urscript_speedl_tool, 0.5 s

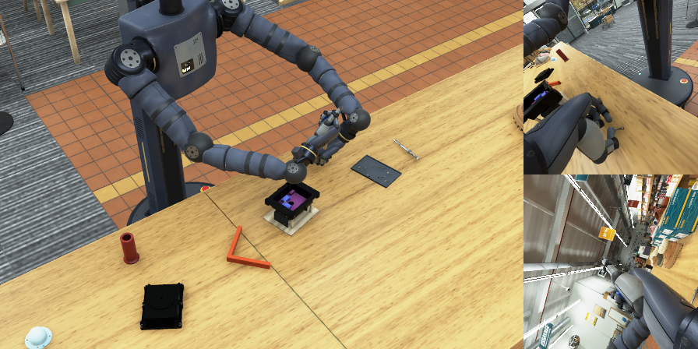R 184 1069 1489, -4 -53 85, 99 -15 -4, 0, tips 70 93 79, 21 38 76, 6 31 68, -11 30 66, -28 41 75. L 194 1398 1614, -9 98 15, 95 3 32, 1, tips 17 -35 106, 18 -59 108, 6 -43 74, -10 -40 66, -22 -39 60. Base. Camera 1415, 0 67 74, 100 1 0

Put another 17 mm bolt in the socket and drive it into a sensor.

speedl(in_tool([0.000, 0.000, 0.000, 0.00, 0.00, 0.00]), a=5) # right
rq_move(255) # right
set_thumb([0.000, 0.000, 0.000]) # right
set_index([0.000, 0.000, 0.000]) # right
set_middle([0.000, 0.000, 0.000]) # right
set_ring([0.000, 0.000, 0.000]) # right
set_little([0.000, 0.000, 0.000]) # right
speedl(in_tool([-0.001, 0.001, 0.019, 0.00, 0.00, 0.07]), a=5) # left
rq_move(253) # left
set_thumb([0.000, 0.000, 0.000]) # left
set_index([0.000, 0.000, 0.000]) # left
set_middle([0.000, 0.000, 0.000]) # left
set_ring([0.000, 0.000, 0.000]) # left
set_little([0.000, 0.000, 0.000]) # left
set_base([0.000, 0.000, 0.000])
